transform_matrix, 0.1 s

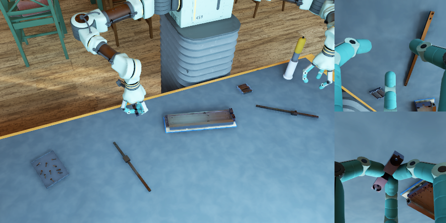R 372 -450 67, 1 4 -100, 3 100 4, 9, tips 0 -17 132, 9 7 131, -8 7 131. L 548 329 140, 0 0 -100, 100 0 0, 59, tips 0 38 146, 33 -19 147, -32 -19 147. Base. Camera 1216 -636 986, -63 24 -73, 36 93 0
right matrix: -0.999 0.035 0.013 0.372 0.035 0.999 0.042 -0.450 -0.012 0.042 -0.999 0.067; gripper: 0.009; thumb: 0.000 -0.017 0.132; index: 0.009 0.007 0.131; middle: -0.008 0.007 0.131
left matrix: 0.004 1.000 -0.003 0.548 1.000 -0.004 0.004 0.329 0.004 -0.003 -1.000 0.140; gripper: 0.059; thumb: 0.000 0.038 0.146; index: 0.033 -0.019 0.147; middle: -0.032 -0.019 0.147
base: 0.000 0.000 0.000

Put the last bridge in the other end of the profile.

right matrix: -0.945 -0.327 0.017 0.379 -0.325 0.944 0.058 -0.437 -0.035 0.049 -0.998 0.066; gripper: 0.000; thumb: 0.000 -0.013 0.130; index: 0.007 0.004 0.129; middle: -0.006 0.004 0.129
left matrix: 0.004 1.000 -0.004 0.548 1.000 -0.004 0.004 0.329 0.004 -0.004 -1.000 0.140; gripper: 0.060; thumb: 0.000 0.038 0.147
